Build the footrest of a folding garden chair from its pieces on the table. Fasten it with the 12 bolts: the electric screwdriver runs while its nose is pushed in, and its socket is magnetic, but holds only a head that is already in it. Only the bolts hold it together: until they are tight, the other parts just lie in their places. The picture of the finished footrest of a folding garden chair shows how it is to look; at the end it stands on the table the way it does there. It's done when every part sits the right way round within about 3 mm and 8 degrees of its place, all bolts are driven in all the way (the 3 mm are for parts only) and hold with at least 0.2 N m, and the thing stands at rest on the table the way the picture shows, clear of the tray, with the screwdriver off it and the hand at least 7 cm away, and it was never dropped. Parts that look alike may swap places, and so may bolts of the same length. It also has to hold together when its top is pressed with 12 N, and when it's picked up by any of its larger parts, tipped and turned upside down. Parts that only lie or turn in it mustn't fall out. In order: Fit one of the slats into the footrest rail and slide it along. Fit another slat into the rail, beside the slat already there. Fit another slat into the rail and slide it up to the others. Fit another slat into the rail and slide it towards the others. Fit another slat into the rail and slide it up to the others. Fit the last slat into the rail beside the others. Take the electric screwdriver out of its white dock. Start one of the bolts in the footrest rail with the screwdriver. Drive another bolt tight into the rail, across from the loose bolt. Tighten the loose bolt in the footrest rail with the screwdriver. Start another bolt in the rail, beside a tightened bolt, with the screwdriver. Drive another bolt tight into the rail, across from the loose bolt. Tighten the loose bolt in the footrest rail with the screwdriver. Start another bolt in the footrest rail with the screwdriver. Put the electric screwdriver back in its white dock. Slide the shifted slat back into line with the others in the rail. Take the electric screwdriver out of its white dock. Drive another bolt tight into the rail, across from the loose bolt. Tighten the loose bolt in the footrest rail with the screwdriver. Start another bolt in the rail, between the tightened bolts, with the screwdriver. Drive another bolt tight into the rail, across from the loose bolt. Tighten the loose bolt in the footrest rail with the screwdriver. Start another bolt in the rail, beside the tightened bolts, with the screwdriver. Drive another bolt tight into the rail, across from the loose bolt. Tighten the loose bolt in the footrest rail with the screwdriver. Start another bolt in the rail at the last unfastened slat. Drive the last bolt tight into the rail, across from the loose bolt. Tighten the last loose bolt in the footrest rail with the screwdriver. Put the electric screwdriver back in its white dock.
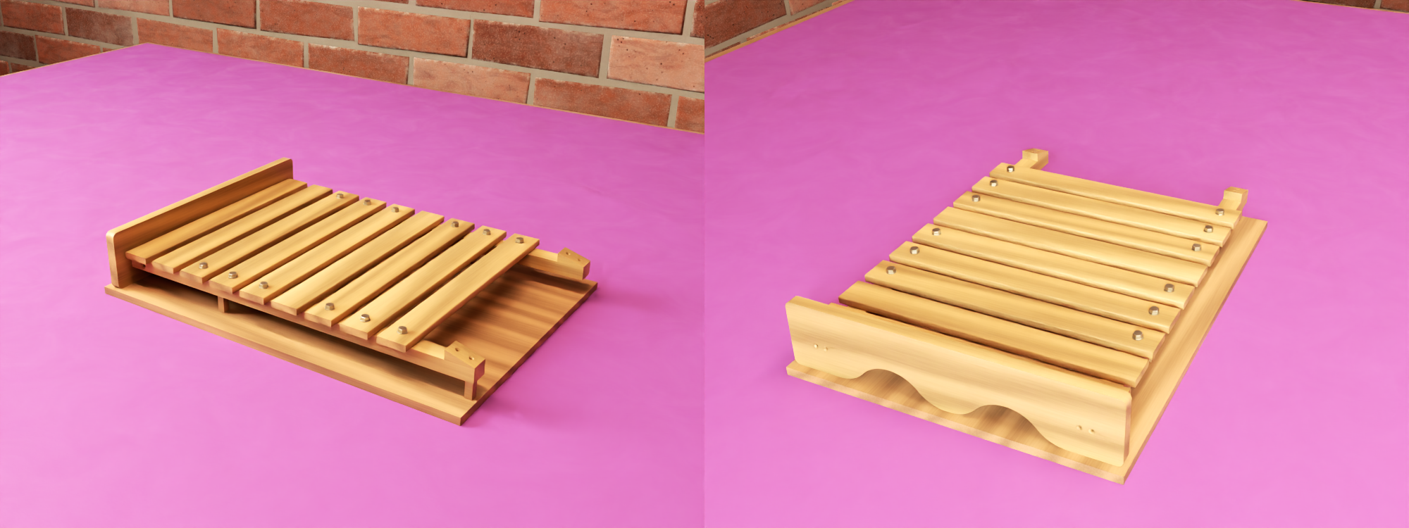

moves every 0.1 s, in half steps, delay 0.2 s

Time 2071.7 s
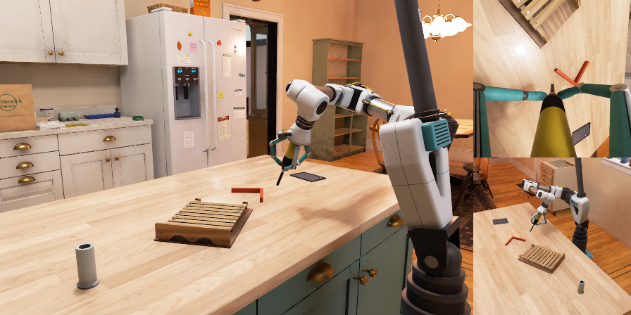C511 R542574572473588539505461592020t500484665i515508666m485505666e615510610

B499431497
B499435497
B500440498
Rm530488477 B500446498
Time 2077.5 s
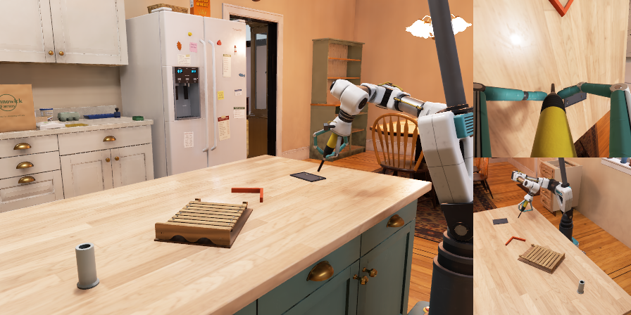C511 R587574618473588539507462592020t500484666i516508666m486507666e663510657

R499446535471558512500
R498454547469566513500
R497466555468572512500
R497480564469574510500i471487477
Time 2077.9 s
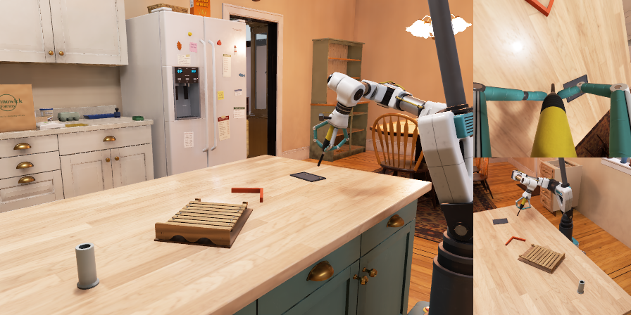C511 R587566622478592533533475591020t500484666i516508666m486507666e668509659

R498490571469576510500
R500502574472578508500
R502512572473578505500m531492477
R500522571473578502500
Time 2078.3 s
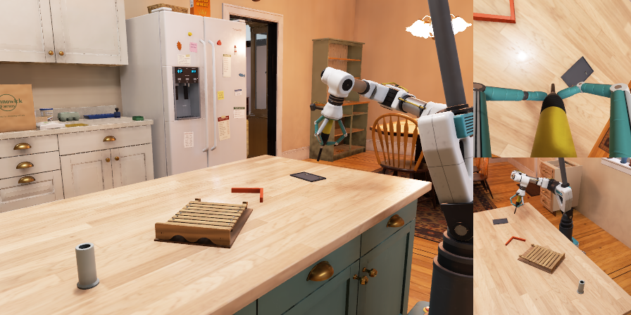C511 R587564632483595525566492575020t500484666i516508666m486507666e672512660

R499532567476578500500e515528508
R498540565477580498500
R497550558479578497500
R498558549482574497500
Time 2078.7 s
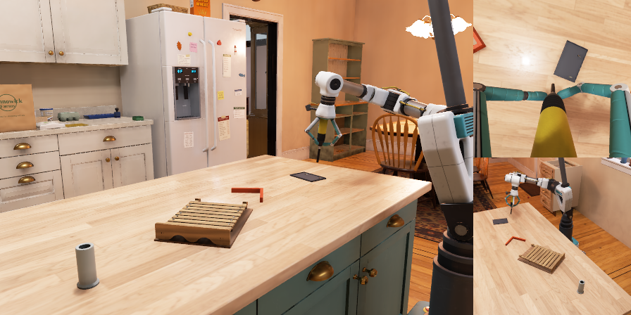C511 R588569645492599514595503532020t500484666i516508666m486507666e675518662

R497564539485564495500t500514492
R498554528490550495500
R497538515493534495500
R498520507
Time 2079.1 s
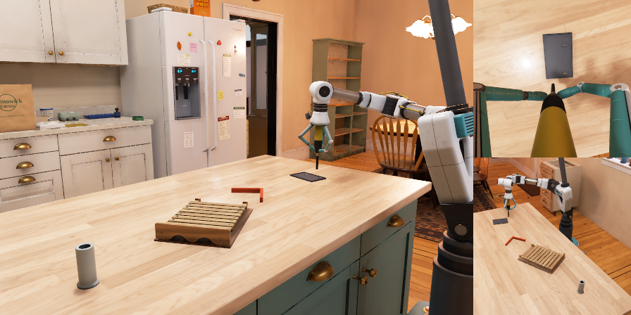C511 R588578652498600505600502495020t500484666i516508666m486507666e675522663

hold
R500498500501502502500
hold
hold
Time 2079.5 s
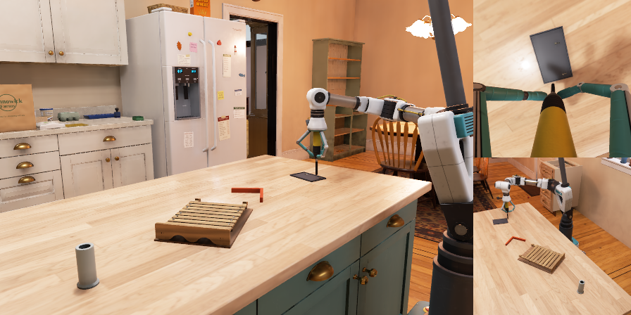C511 R588584655501600502598500480020t500484666i516508666m486507666e674525663

hold
hold
hold
Ri470487476
hold
Rm531492477
Ri471487477
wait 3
Ri470487476
hold
Rm531493477
Rt500513492i471488477
hold
hold
Ri470487476
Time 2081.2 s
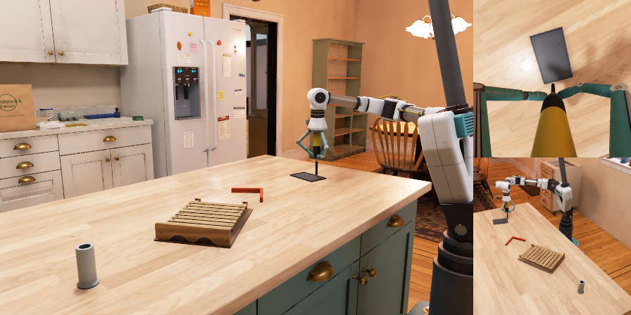C511 R588584655500600503598501479020t500484666i516508666m487508666e674525663

Rt500513493m531492477
Ri470488476
hold
hold
Rm531493478
hold
hold
Ri470488477
hold
Rm531492478
hold
Ri470488476
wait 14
Ri469489476
Rt500512493
Rm530492478
Rm530493479
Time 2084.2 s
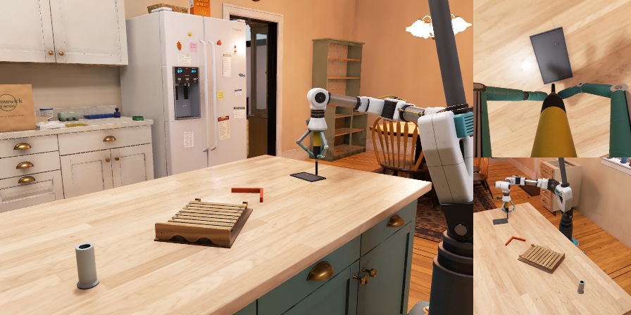C511 R588584655500600503598501479020t500485666i516509666m487508666e674525663

hold
Rm530492478
hold
hold
Rm530492479
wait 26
R502492496500502500500
R500478497500512500500
R502464499500526500500
R502452506501544502500
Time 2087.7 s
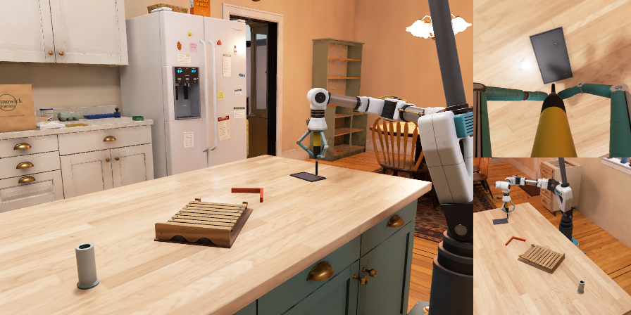C511 R588583655500600503597500478020t500485666i516509666m486508666e674525663

R506452510501560502500
R509464516500570503500
R511480519500576503500e513492502
R511500522500578503500
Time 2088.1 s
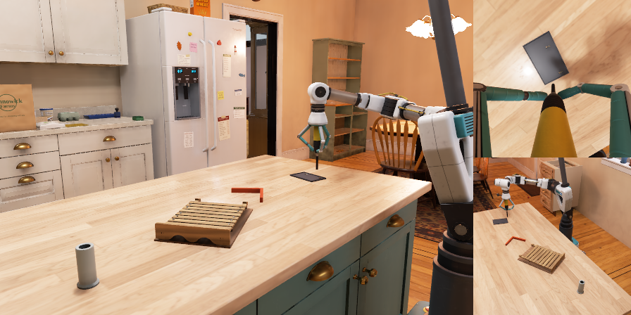C511 R588577656500600503589501454020t500485666i516509666m486508666e674523663

R511516519501578502500i469489475
R512536516501574502500
R510546512500566500500
R509546508500552500500i469489476
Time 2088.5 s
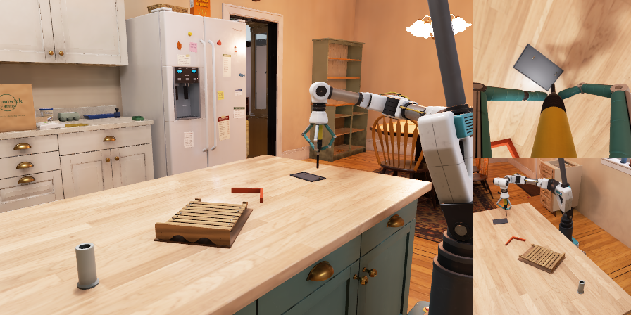C511 R590579660500600503555502417020t500485666i516509666m486508666e677523663

R505536503500536500500
R503520500501520502500
hold
hold
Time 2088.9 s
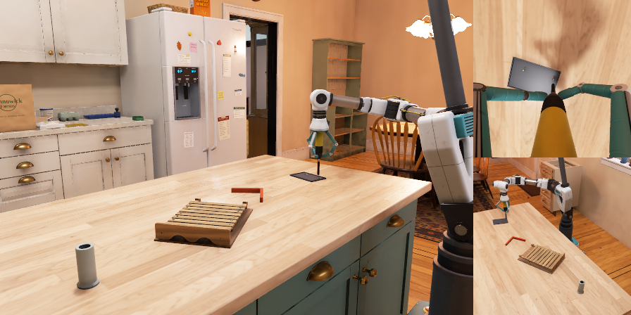C511 R591586662500600503533502406020t500485666i516509666m486508666e679526664

hold
hold
R500496497
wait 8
R504498499i469489475
R507500502
R510502505
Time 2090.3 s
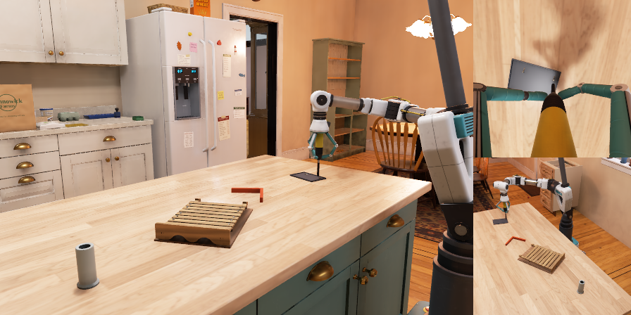C511 R591587662500600503532503405020t500485666i516509666m486508666e680527664

R510502505
R508502506
R507502505
R505502503
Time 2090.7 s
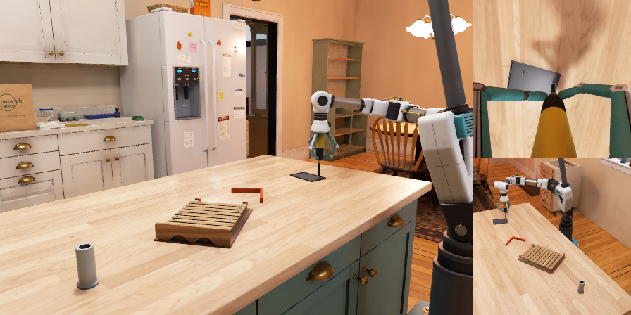C511 R593588663500600503532503405020t500485666i516509666m486508666e681527664

hold
R502500499
hold
R500500497
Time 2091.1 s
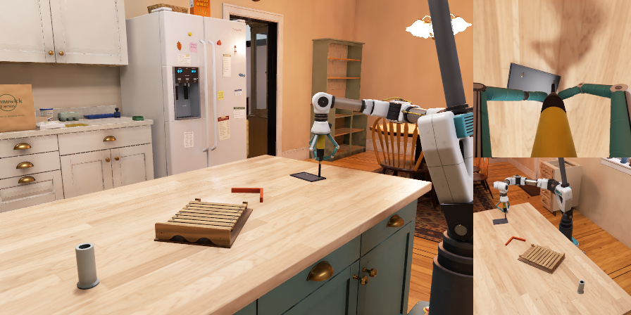C511 R594589664500600503532503405020t500485666i516509666m486508666e682528664

R500500497
R500500497
R500494497
hold
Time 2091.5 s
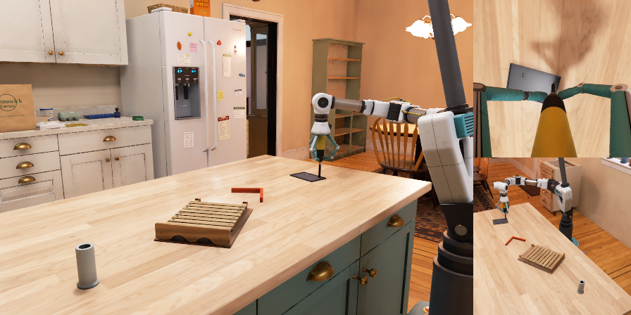C511 R594590664500600503532503405020t500485666i516509666m486508666e682528665

hold
hold
hold
R500496497
hold
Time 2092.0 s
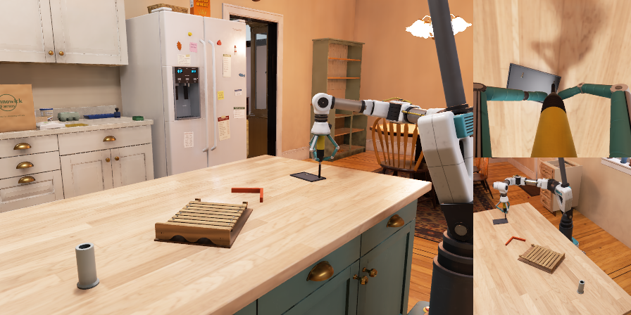C511 R594589664500600503532503405020t500485666i516509666m486508666e682528665

R500496497500498500500
R500496497500482500500
R500498497500462500500
R500498497500434500500
R499498496500412500500
R500498494500398500500
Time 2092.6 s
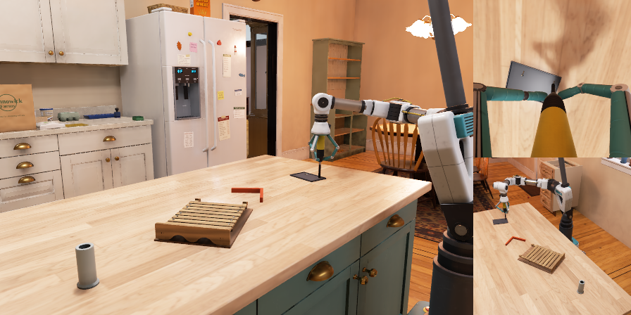C511 R593590664499600503544503410020t500485666i516509666m486508666e682528665

R500496494500392500500
R500496494500390500500
R500498494500388500500
R500498494500388500500
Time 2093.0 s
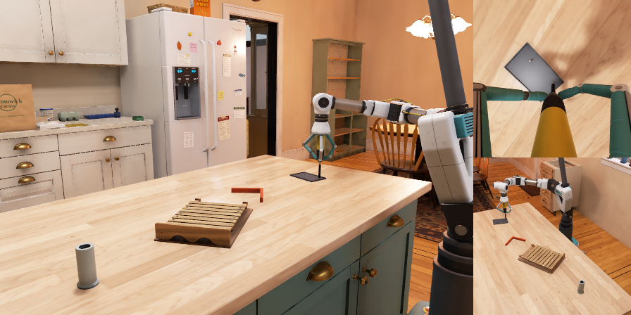C511 R593590664498600502586503449020t500485666i516509666m486508666e683529665

R500498494501390502500e506500500
R502498496501390502500
R502498496500390500500
R502498496500388500500
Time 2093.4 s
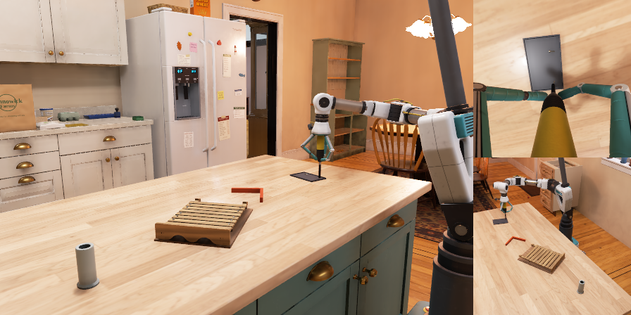C511 R593590663497600500599503512020t500485666i516509666m486508666e683529665

R502498496500388500500
R503498497500390500500
R503498497500390500500
R502496499500390500500
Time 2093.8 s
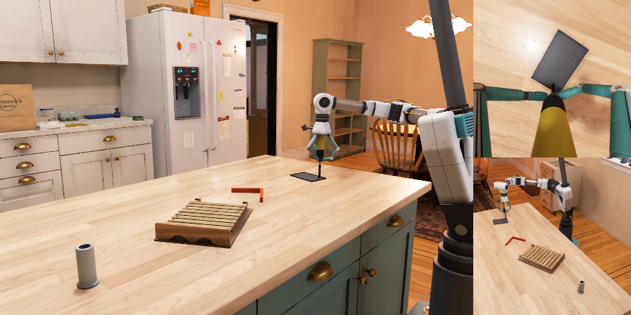C511 R594590663497600499572503569020t500485666i516509666m486508666e684529665

R502496499500388500500
R502496499500388500500
R502498499501392502500e500498500
R500498497501408502500
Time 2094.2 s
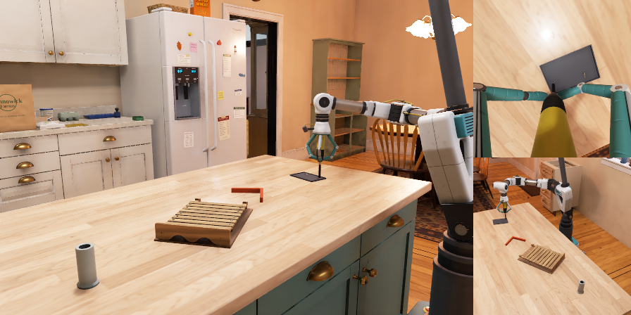C511 R594590663499600497516503599020t500485666i516509666m486508666e683530665

R500498497500428500500
R500498497500456500500
R500496497500478500500
R502494496m530492480
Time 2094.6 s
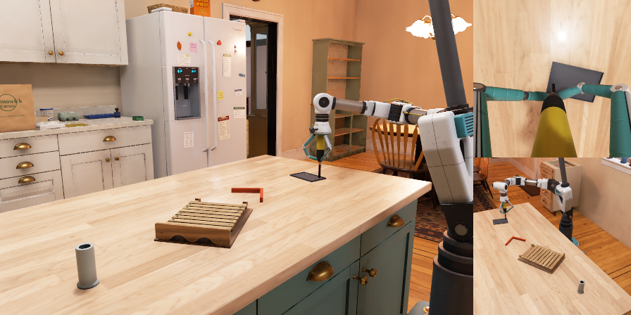C511 R594590663500600497469502595020t500485666i516509666m486508666e683529665

R503492497
R503488500m530492479
R507482505
R509480508
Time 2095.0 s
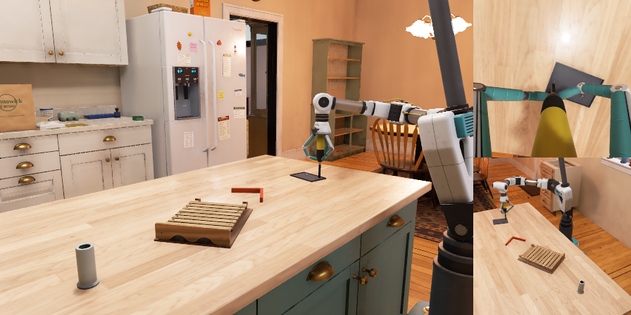C511 R595589663500600497460503592020t500485666i516509666m486508666e683529665

R511480509
R508484506
hold
hold
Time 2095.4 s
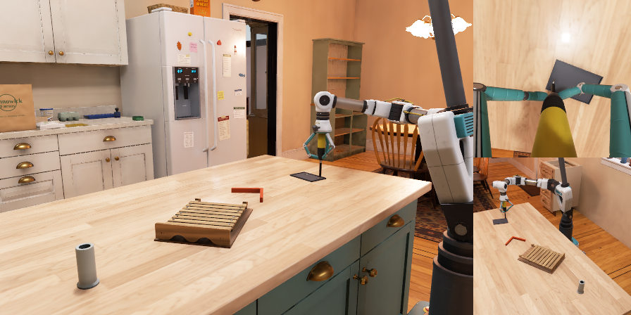C511 R596587665500600497460503592020t500485666i516509666m486508666e685528665

hold
hold
hold
hold
hold
hold
Rt500511494
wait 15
R505494496500502503500
R518490493497510508500
R538486489493522517500
